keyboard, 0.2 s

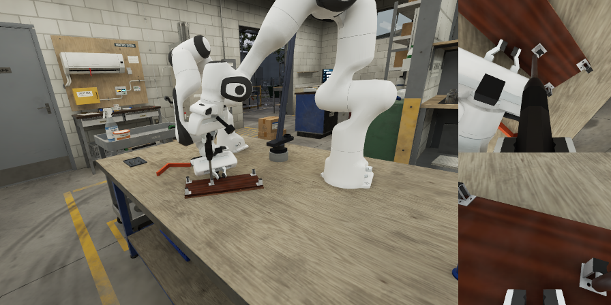R -61 377 869, 37 56 -74, -89 -1 -45, 14. L -96 199 834, -21 97 12, -55 -2 -84, 28. Camera 1168, -2 30 95, 100 7 0

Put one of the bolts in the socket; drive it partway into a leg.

L> f3 s1 x28
